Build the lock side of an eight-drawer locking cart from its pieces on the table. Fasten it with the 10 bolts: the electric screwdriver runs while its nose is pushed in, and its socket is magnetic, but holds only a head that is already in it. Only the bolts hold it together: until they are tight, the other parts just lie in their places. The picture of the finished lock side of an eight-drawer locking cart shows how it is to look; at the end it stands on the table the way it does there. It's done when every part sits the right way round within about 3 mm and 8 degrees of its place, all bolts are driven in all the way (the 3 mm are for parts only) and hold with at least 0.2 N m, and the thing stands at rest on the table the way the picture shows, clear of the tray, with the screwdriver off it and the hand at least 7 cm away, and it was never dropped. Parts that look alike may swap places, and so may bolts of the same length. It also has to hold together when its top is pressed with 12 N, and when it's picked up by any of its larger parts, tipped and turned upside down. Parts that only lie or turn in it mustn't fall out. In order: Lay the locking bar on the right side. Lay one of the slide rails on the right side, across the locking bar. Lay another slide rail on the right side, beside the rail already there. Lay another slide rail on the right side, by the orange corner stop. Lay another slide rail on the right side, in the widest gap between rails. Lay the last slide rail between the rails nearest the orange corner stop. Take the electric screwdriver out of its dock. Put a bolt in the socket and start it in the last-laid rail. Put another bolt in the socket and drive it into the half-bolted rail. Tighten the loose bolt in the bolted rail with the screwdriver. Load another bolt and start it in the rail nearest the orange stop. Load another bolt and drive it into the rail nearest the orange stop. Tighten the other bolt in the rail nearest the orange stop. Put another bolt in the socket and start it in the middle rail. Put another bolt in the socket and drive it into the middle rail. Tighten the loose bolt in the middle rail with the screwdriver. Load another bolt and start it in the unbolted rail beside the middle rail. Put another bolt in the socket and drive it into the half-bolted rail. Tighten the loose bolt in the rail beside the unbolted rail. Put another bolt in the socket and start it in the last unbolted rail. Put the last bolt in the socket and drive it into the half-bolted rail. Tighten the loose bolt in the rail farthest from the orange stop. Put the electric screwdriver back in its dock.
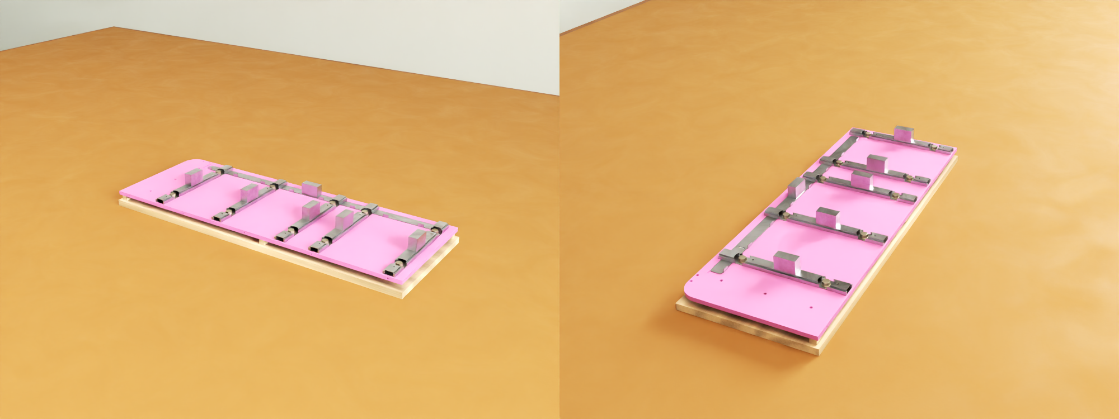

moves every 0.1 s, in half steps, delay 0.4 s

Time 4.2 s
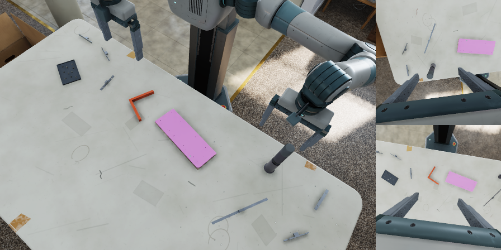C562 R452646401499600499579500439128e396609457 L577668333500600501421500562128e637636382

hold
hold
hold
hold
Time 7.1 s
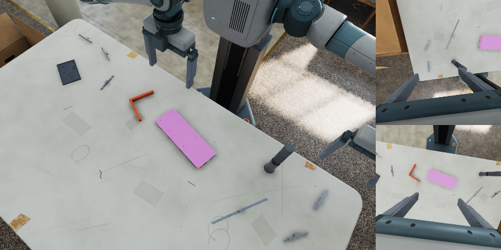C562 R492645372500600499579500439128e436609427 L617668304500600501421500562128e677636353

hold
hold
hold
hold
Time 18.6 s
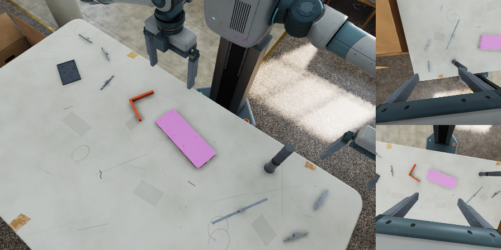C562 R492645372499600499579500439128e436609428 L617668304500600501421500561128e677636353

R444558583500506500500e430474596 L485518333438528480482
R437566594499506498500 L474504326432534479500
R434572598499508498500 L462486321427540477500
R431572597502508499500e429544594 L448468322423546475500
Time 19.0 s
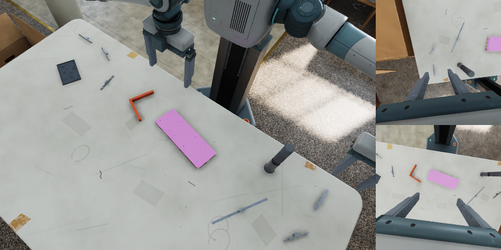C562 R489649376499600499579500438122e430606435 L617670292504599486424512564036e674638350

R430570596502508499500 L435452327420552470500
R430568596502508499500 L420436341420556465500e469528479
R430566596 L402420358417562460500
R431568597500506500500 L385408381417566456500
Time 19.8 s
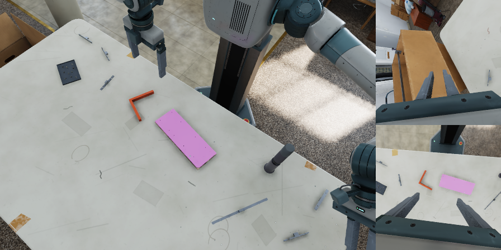C562 R468671404500600499574499432122e408616468 L600662238502558419471578555030e664647342

R431574597502508499500 L328448518428572442500
R430574596500508500500 L328466542432572442500
R432574595500506500500e495544635 L334484564435570443500
R432574595500508500500 L343504579440568444500
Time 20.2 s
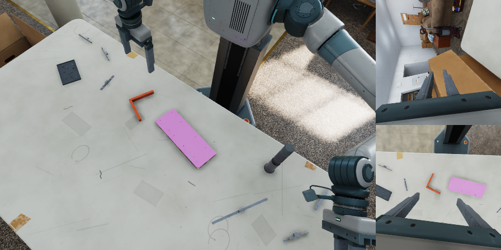C562 R457682419499600499571500429122e402625487 L578649227479523405511597521030e660650340

R432572595 L352520595442568443500
R431572597501508502500 L362538605444566442500
R433570596501508502500 L371556613444566442500
R435572595501508502500 L383576618443566441500
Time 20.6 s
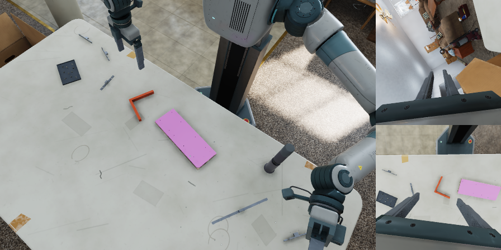C562 R446694434500600499568499426122e400632509 L551644233447501415541588476030e656653338

R434572594500508500500 L397596622442566439500
R432572595500508500500 L413614622442564436500
R431572597500508500500 L431632621442562436500
R432572599499508503500 L450644614443562433500
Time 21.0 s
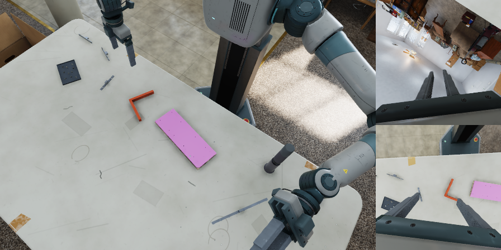C562 R434707451500600499564500423122e403638531 L527652251418501443548555432030e653651336

R432570599499508503500 L470656608446562434500
R432570599499508503500 L490662598448562433500
R431570597 L507668588450560434500
R430572596501506502500 L524668581450562434500
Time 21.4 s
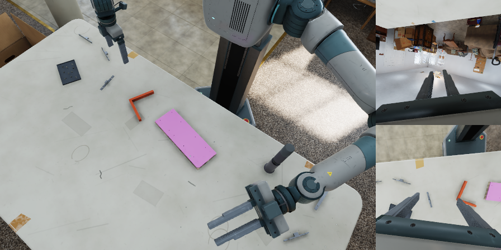C562 R424718464501600499561499421122e411640549 L515668267407515467535519408030e649645333

R430574596501508502500 L544668572454562432500
R429574594501508502500 L562664564456562431500e446466478
R429570594500508500500 L580662551457562430500
R432566590498508501500e519496526 L595652540461562428500
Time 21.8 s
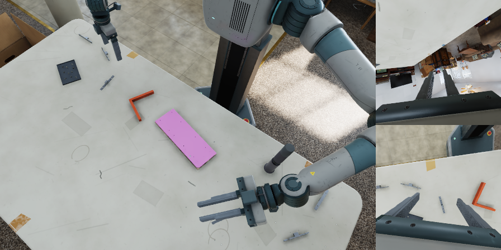C562 R413729479500600499558499419122e418639563 L513694283410542490502482402030e643641330

R439558582 L609642529464562429500
R451552567499506503500 L619624519468558428500e450492485
R467544547 L621602506473554433500e458504487
R483538531 L622586495475548436500
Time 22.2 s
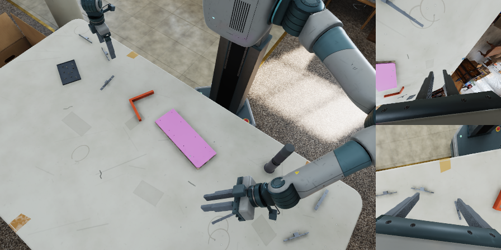C562 R400743495501600499554499416122e422637568 L524724293434575505455465418030e636636327

R493526516 L618572485478544439500e464516490
R498516508e492502491 L610560483481540444500
L589544486487532454500e475526493
R501500502e494496494 L564528491492522466500
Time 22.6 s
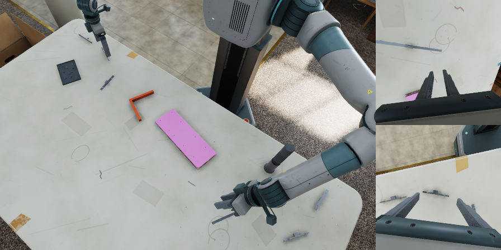C562 R394750504500600499552499415122e424638570 L540741295464593506424475440030e629636326

L539518496495512480500e492526498
Re493494492 L518506499497506490500
Le500514500
Re493494492
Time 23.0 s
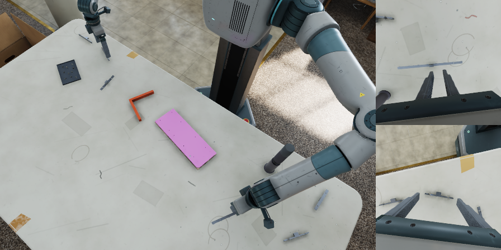C562 R393754505500600499552500415122e424639570 L558751292495600501408496461030e625638325

hold
hold
hold
hold
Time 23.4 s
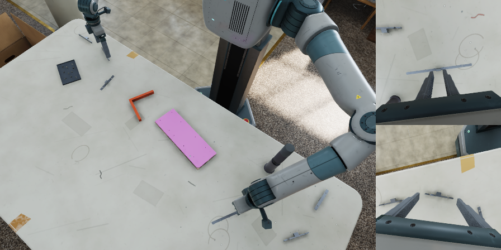C562 R393753505500600499552500415122e423639570 L560752292500600500407500463030e625639324

L503498501
hold
hold
hold
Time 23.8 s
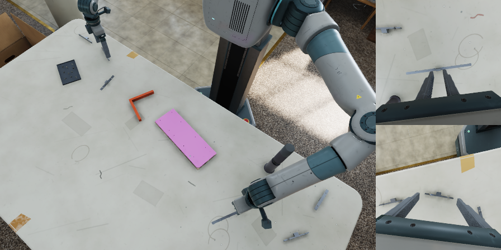C562 R393753505500600499552500415122e423638570 L560752292500600500407500463030e625639324

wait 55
R503502501 L503502501
R504506500500502500500 L502506499
R504514500500504500500 L501516497
R506522499 L501522497
R504528500500504500500 L501528497
R504530500 L502530499
R503530501 L504532500
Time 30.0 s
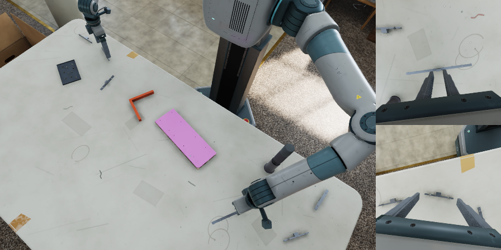C562 R393754505500600499552500414122e423638569 L560753292500600500407500463030e625640324

R504526502 L504530500
R501520502 L503522501500502500500
R503512501 L501514502
L501506502
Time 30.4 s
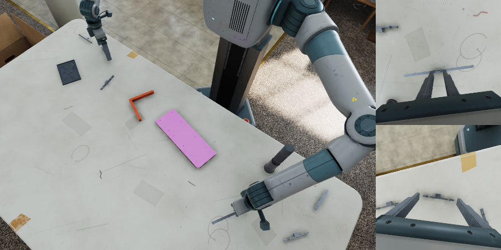C562 R394760505500600499550499413122e421640567 L560759291500600500407500463030e623643324

L501502502500500500500
hold
R503498501500500500475 L503498501500500500470
hold
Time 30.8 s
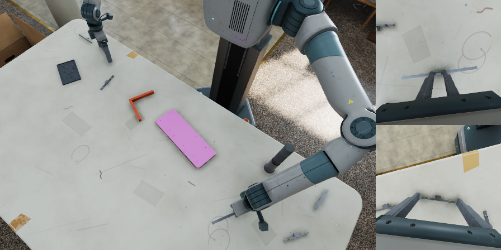C562 R394762505500600499550499413122e420641566 L560761291500600500407500464030e622645324

hold
hold
hold
hold
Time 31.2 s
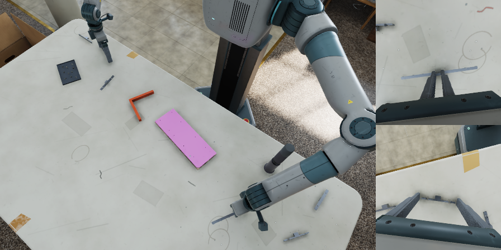C562 R394762505500600499550499413107e420641566 L560761291500600500407500464017e622645324

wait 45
L500492500
L500476500
L498454501500498500500
L495430507500494500500
L486424520500486500500
L471440538500474500500
L455464558502460499500
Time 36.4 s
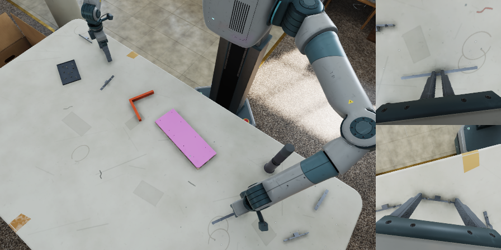C562 R394762505500600499550499413107e420641566 L560760291500600500407500464017e623643324

L436482581502446499500
L421488596500436500500
R500498500 L416492606500430500500e438492489
L413496610501428502500
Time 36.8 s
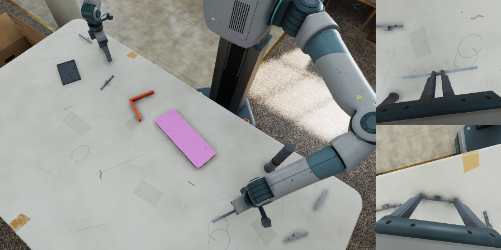C562 R394762505500600499550499413107e420641566 L557749295500600500410500456017e624638324

L416498606501426502500
L415500605501426502500
L414498603500426500500e412506495
L411498602500426500500
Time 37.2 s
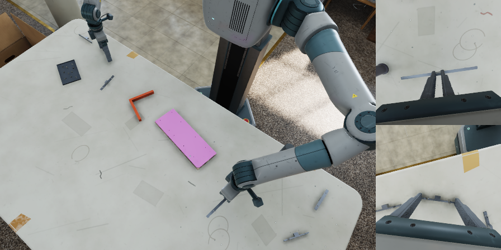C562 R394762505500600499550499413107e420641566 L543747312501600500434500425017e616637323

L410496605500426500500
L411496606501426502500e399512505
Re497502495 L412496608501426502500
L413496606501426502500
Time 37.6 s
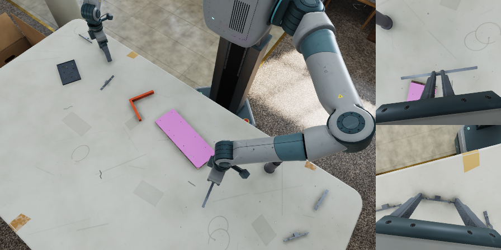C562 R394762505500600499550499413107e420641566 L529747328501600500470500405017e602638322

L411496606501426502500
L414500603501428502500
L416498602500428500500
L422498593500434500500
